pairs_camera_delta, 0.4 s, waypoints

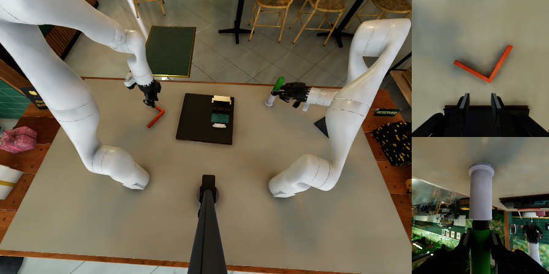R 388 -252 889, -79 -32 53, -55 76 -36, 31. L -258 -180 831, 0 45 89, 11 -89 44, 38. Camera 805, 0 -45 -89

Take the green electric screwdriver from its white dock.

R: position x=-5 y=-44 z=-85 rotation rx=-1.3 ry=+0.0 rz=-0.4 grip=-10 | L: position x=+0 y=+0 z=+0 rotation rx=-0.1 ry=+0.1 rz=+0.0
